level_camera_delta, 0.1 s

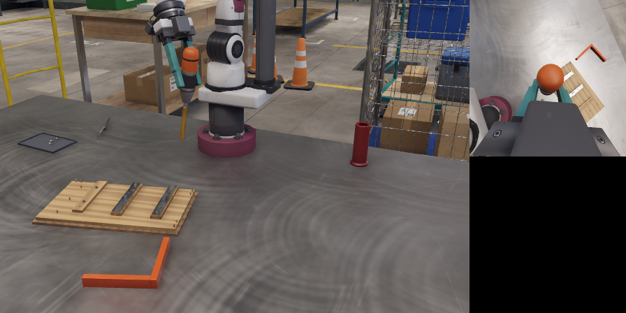R -105 289 1048, 26 88 -40, -77 -6 -63, 34. Camera 1318, 0 41 91, 100 1 0

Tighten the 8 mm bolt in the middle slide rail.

R450510486494520497490
